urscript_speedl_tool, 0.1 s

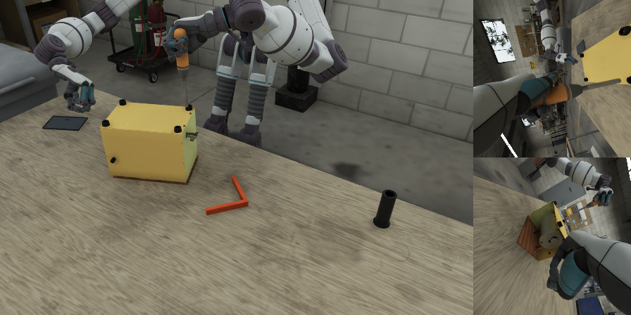R -537 700 1232, -1 83 -56, 91 -23 -35, 0, tips 24 50 133, 28 65 135, 9 55 84. L -191 417 1018, -64 45 -62, 71 4 -71, 0, tips 85 -117 98, 31 -39 87, 7 -40 73. Base. Camera 856, 0 58 81, 100 0 0

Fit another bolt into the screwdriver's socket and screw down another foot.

speedl(in_tool([-0.033, -0.007, -0.077, -0.51, -0.97, -0.65]), a=5) # right
rq_move(255) # right
set_thumb([0.000, 0.000, 0.000]) # right
set_index([0.000, 0.000, 0.000]) # right
set_middle([0.000, 0.000, 0.000]) # right
speedl(in_tool([0.000, 0.000, 0.000, 0.00, 0.00, 0.00]), a=5) # left
rq_move(255) # left
set_thumb([0.000, 0.000, 0.000]) # left
set_index([0.000, 0.000, 0.000]) # left
set_middle([0.000, 0.000, 0.000]) # left
set_base([0.000, 0.000, 0.00])
